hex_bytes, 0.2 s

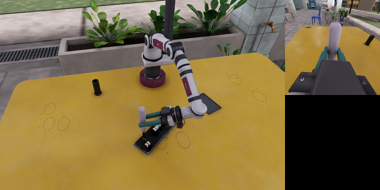R -19 693 580, -95 31 3, 4 1 100, 29. Camera 860, -2 68 73, 100 2 0

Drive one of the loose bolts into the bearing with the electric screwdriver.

7FB7F27F8800800800FFC
